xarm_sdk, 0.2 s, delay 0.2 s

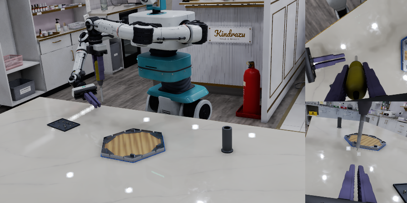R 380 -172 66, 17 94 -30, 98 -17 0, 8. L 386 -111 229, 1 0 -100, 17 99 0, 34. Base. Camera 1464 1359 721, -66 -68 -34, -70 71 -7
right.set_servo_cartesian([379.9, -171.9, 66.3, 179.4, -72.6, 80.5])
right.set_gripper_position(52)
left.set_servo_cartesian([385.8, -111.2, 228.6, 179.7, 0.4, 170.1])
left.set_gripper_position(225)
base.move(0.0, 0.0, 0.0)

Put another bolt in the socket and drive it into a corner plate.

right.set_servo_cartesian([432.5, -195.9, 66.6, 178.6, -51.2, 82.3])
right.set_gripper_position(59)
left.set_servo_cartesian([389.4, -24.4, 216.7, 180.0, -0.1, 193.0])
left.set_gripper_position(159)
base.move(-0.3, 0.1, 0.0)
